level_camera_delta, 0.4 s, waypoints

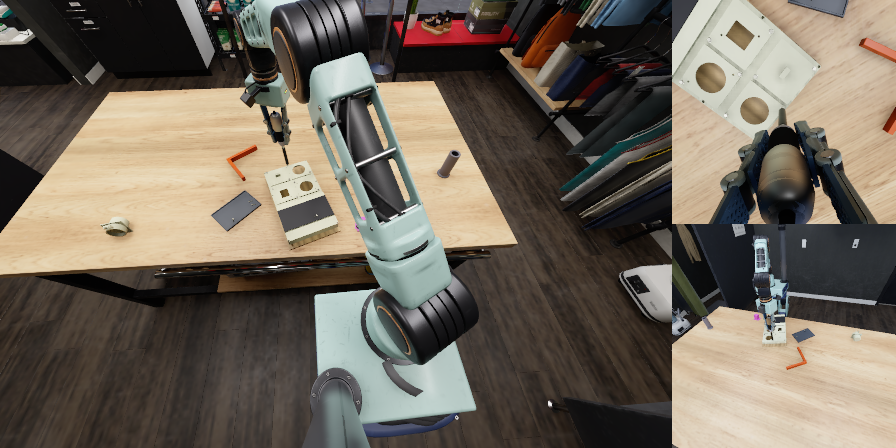R -181 488 612, -1 100 1, -98 -1 22, 30. Base. Camera 1426, 0 87 50, 100 0 0

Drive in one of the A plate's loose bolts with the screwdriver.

R500501500500500500489 B500500500
